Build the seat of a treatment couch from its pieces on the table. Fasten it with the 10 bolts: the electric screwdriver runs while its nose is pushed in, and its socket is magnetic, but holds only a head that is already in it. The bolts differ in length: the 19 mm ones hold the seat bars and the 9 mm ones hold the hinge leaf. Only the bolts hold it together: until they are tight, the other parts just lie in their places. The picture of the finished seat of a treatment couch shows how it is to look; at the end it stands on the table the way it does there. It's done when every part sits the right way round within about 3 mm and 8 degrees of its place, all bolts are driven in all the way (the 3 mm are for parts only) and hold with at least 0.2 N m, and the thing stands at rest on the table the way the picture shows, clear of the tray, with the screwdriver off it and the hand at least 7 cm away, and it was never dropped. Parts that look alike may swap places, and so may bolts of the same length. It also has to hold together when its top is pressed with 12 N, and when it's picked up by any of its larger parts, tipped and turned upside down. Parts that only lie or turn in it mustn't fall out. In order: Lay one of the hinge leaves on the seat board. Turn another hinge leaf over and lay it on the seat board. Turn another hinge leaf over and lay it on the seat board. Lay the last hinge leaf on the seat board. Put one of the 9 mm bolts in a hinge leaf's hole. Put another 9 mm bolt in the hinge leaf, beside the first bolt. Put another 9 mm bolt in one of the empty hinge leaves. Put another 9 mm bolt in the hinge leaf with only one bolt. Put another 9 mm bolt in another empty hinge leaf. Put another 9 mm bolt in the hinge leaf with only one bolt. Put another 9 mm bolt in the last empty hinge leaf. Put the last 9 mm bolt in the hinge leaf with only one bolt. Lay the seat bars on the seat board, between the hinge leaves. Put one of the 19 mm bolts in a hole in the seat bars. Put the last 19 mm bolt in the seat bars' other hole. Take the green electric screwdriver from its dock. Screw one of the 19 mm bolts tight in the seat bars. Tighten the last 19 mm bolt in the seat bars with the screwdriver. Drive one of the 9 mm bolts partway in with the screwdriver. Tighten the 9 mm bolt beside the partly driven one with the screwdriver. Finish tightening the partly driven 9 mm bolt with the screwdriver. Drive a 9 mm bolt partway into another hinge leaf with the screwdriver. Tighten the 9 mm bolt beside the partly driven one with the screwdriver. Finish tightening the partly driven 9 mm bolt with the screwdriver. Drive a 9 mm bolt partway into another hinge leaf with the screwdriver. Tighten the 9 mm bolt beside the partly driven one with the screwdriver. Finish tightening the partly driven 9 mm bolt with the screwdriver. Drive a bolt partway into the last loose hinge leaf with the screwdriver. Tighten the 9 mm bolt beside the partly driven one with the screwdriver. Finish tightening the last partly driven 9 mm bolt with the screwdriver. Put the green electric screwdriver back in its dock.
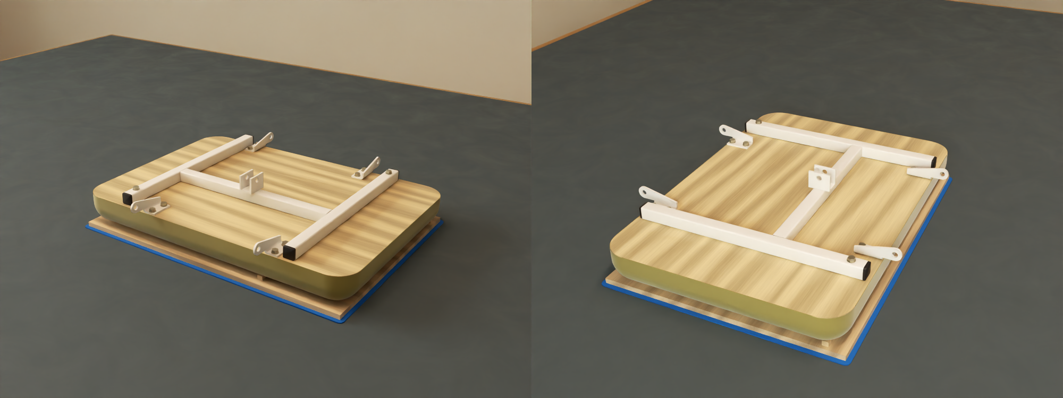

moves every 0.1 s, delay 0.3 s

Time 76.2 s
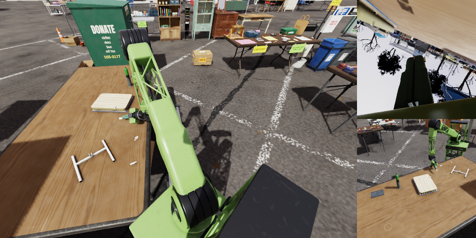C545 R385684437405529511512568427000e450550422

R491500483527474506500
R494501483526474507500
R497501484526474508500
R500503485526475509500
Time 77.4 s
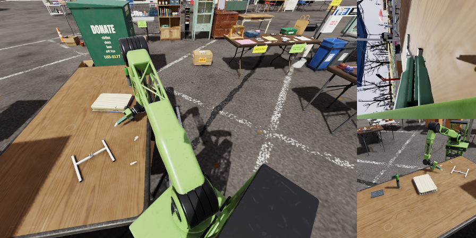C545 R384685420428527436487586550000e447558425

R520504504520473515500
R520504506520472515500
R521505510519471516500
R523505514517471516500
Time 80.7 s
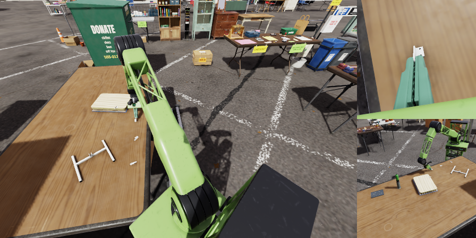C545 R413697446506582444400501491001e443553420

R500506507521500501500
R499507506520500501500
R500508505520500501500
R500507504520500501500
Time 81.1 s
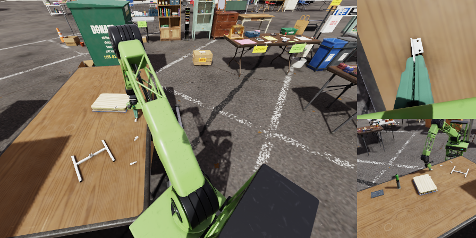C545 R413699450504595469400501491001e443542413

R500506501515500501500
R500505500510500501500
R500505499505500500500
R500503498502500500514
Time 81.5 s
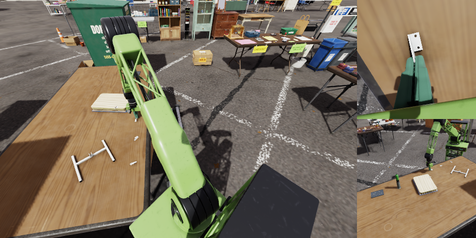C545 R412701452501600495400501491001e441536408

R500503499500500500506
hold
hold
hold
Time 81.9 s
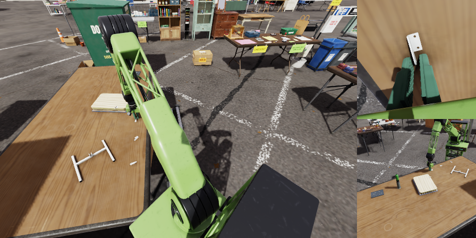C545 R412701451501600499400500492017e441535407

hold
hold
hold
hold
hold
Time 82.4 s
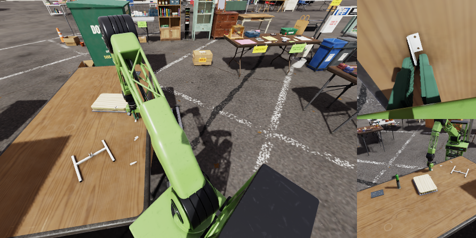C545 R412702451501600499400501492012e441536407

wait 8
R500499500
R500498500
R500496500
R500493500500502500500
R500490500500506500500
R500489499500512500514
R500491499500519499500
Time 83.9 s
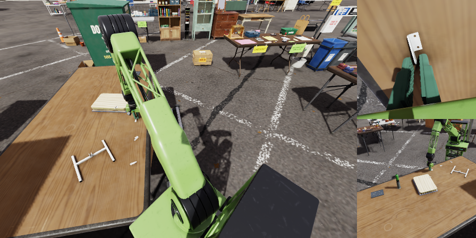C545 R412700451501600499400501493012e441534406

R500493500500526499500
R500496500500532500500
R500497499500535500500
R500498499500536500500
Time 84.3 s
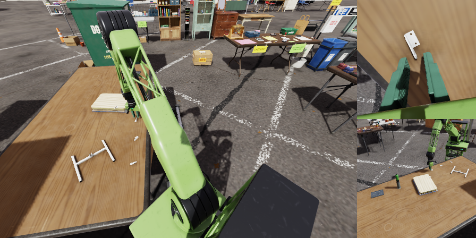C545 R412696451501600499402501520027e442532404

R500499500500537500500
R500499500500537500500
R500499500500536500500
R500499499500536500500
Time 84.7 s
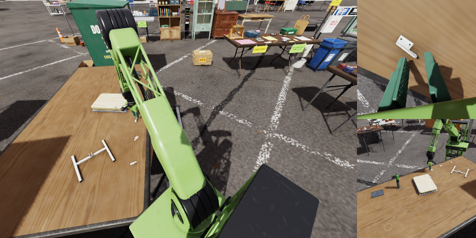C545 R413695451500600499421501561026e442531403

R500499499500537500500
R500499499500537500500
R500499500500536500500
R500500500500536500500
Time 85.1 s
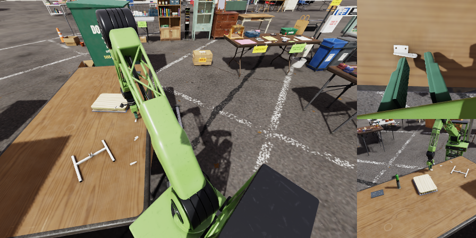C545 R413695451500600499465501594026e443531403

R500500500500536500500
R500499499500537500500
R500499499500537500500
R500499500500536500500
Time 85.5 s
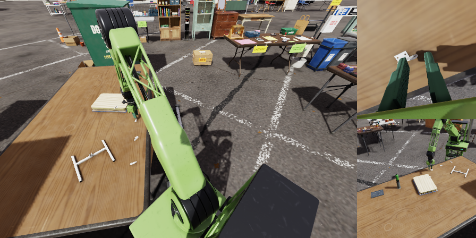C545 R413695451499600500525500597026e443530403

R501499500500536500500
R501499499500536500500
R500499499500536500500
R500500500500535500500
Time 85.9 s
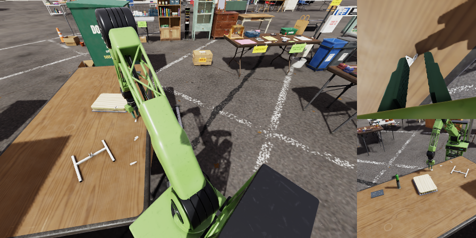C545 R414694451499600500572500570026e443530403

R500500500500531501500
R500500500500525501500
R500499500500517500500
R500499500500509500500
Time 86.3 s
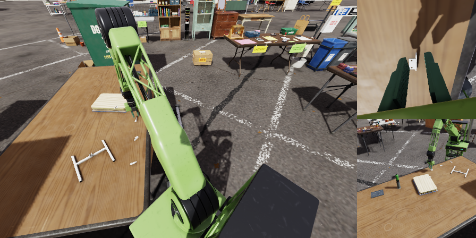C545 R414694450499600501595500531026e443530402

R500500500500504500500
R500500500
hold
hold
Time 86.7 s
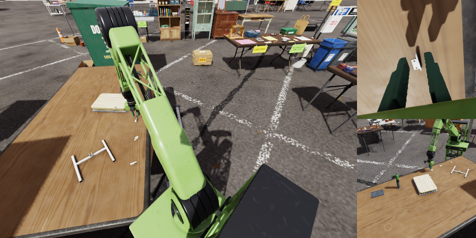C545 R414693450499600501600501509026e443529402

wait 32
R500501500
R500503500500500500488
R500508500
R500511500500499500500
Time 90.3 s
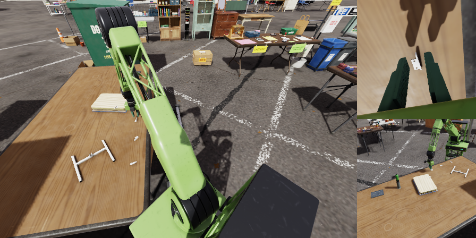C545 R414694450499600501600501509026e443529402

R500513500
R500512500
R500510500
R500507500
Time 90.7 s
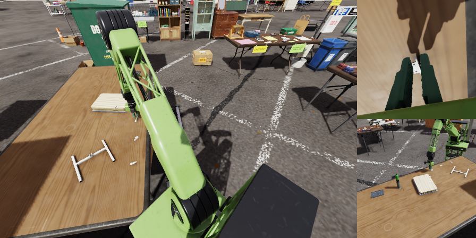C545 R414698450499600501600501510014e442532404

R500504500
hold
hold
R500500500500500500486
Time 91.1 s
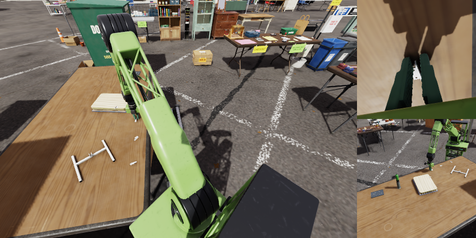C545 R414701450499600501600501510014e441535406

hold
hold
hold
hold
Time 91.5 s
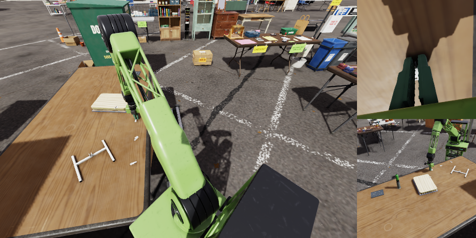C545 R414701450499600501600501510001e441535406

hold
hold
hold
hold
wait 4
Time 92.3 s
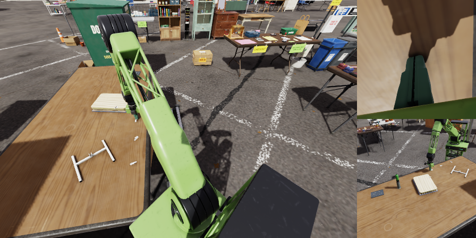C545 R414701450499600501600501510000e441535406

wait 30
R500499500
R500498500
R500496500
R500493500
R499488500500499500500
R496484500500496500500
R490483502500490500500
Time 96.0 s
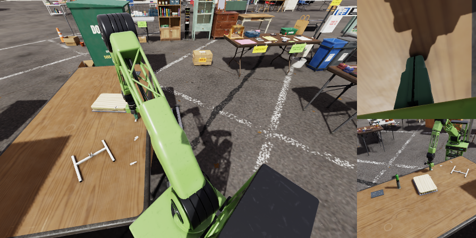C545 R414700450499600501600501510000e441534405

R483484505500484500500
R476487507500476500500
R469490509500470500500
R464493509500466500500
